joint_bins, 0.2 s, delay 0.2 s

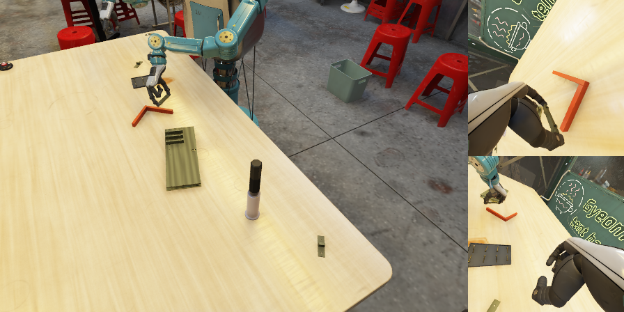R joints 19 58 9 124 71 -84 17, 447 -332 193, -5 17 -98, 97 26 0, 15, tips 17 26 106, 17 68 107, 6 44 74. L joints 75 12 -76 78 26 -96 61, 593 110 75, -11 33 -94, -99 -16 6, 43, tips 15 -8 125, 15 -86 126, 7 -45 63. Torso joints 255. Base. Camera 1319 995 833, -58 -41 -71, -58 82 1

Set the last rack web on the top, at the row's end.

129 128 128 128 128 128 129 39 128 128 128 128 128 128 128 128 128 122 143 145 146 139 143 115 74 128 128 128 128 128 128 128 128 128 127 128 128 128
